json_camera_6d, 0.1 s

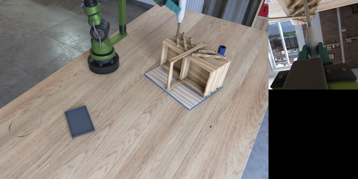R 208 -369 1042, 74 66 -11, 58 -56 59, 33. Camera 1533, 1 -72 -69
{"arm": {"position": [0.208, -0.369, 1.042], "rotation": [-0.325, 0.503, 0.801, 0.584, -0.559, 0.588], "gripper": 0.033}}

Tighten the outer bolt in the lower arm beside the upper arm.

{"arm": {"position": [0.206, -0.369, 1.043], "rotation": [-0.326, 0.504, 0.800, 0.585, -0.557, 0.590], "gripper": 0.000}}
